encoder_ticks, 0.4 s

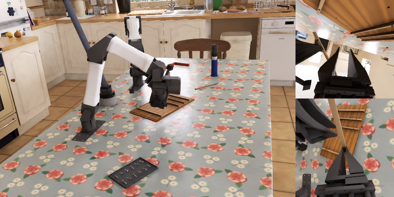R joints 11 16 106 62 46 99, 356 -93 874, -17 67 -72, 98 7 -17, 8. L joints 66 13 103 40 139 65, 318 -23 863, 80 6 -60, -15 99 -9, 30. Camera 767 -1321 1389, -34 86 -38, 94 34 -7
2169,2229,3253,2750,2573,3174,8,2795,2201,3216,2498,3626,2793,30

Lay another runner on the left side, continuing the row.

2170,2229,3256,2750,2567,3175,4,2848,2196,3245,2422,3745,2905,30
